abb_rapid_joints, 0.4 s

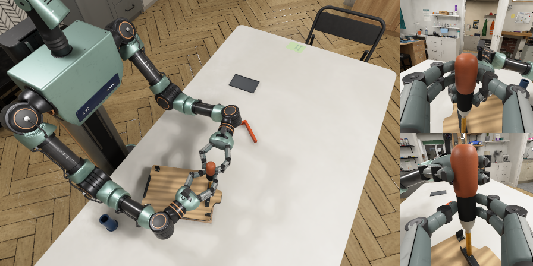R joints 30 2 70 89 -80 11, 619 -27 213, 19 98 -3, 98 -19 -1, 22, tips 0 -19 145, 12 20 147, -12 20 146. L joints 33 -3 72 86 -80 16, 621 -14 262, 16 -99 1, -99 -16 2, 28, tips 0 22 145, 12 -22 146, -12 -22 146. Torso joints 671. Base. Camera 833 -365 1088, -32 46 -83, 86 51 -5
T_ROB_R: MoveAbsJ [29.9,2.4,70.1,88.5,-80.1,11.1], vmax, fine, tool0;
T_ROB_R: g_MoveTo 22.4;
T_ROB_R: Set_thumb [0.0,-19.4,144.8];
T_ROB_R: Set_index [11.5,20.1,146.8];
T_ROB_R: Set_middle [-11.5,20.1,146.3];
T_ROB_L: MoveAbsJ [32.9,-2.7,72.4,85.6,-80.4,16.4], vmax, fine, tool0;
T_ROB_L: g_MoveTo 27.5;
T_ROB_L: Set_thumb [0.0,22.2,145.3];
T_ROB_L: Set_index [11.5,-22.5,146.1];
T_ROB_L: Set_middle [-11.5,-22.5,145.9];
Set_torso [671.2];
Set_base [0.0,0.0,0.0];

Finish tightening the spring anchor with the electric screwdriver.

T_ROB_R: MoveAbsJ [29.7,2.3,69.5,88.6,-80.1,10.2], vmax, fine, tool0;
T_ROB_R: g_MoveTo 7.5;
T_ROB_R: Set_thumb [0.0,11.6,128.8];
T_ROB_R: Set_index [11.5,-8.9,132.8];
T_ROB_R: Set_middle [-11.5,-7.9,134.3];
T_ROB_L: MoveAbsJ [32.7,-2.7,71.9,85.7,-80.4,15.6], vmax, fine, tool0;
T_ROB_L: g_MoveTo 13.0;
T_ROB_L: Set_thumb [0.0,-10.7,128.3];
T_ROB_L: Set_index [11.5,4.7,135.8];
T_ROB_L: Set_middle [-11.5,3.6,135.7];
